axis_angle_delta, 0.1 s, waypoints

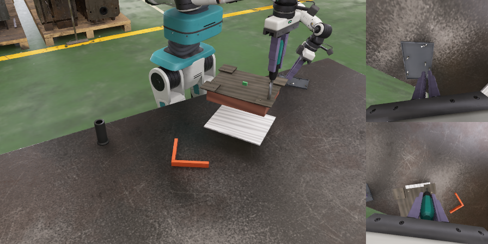R 600 -219 322, 2 -1 -100, -4 -100 0, 27. L 453 254 44, -32 -19 -93, 51 -86 0, 8. Base. Camera 1045 -1125 802, -56 58 -59, 72 69 0

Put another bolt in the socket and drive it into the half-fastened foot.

right position: 0.0 -0.1 -0.1; rotation: -0.01 -0.02 -1.00 24.2; gripper: 0.0
left position: 0.0 0.0 0.0; rotation: -0.09 -0.67 -0.74 0.3; gripper: 0.9
base: 0.0 0.0 0.0
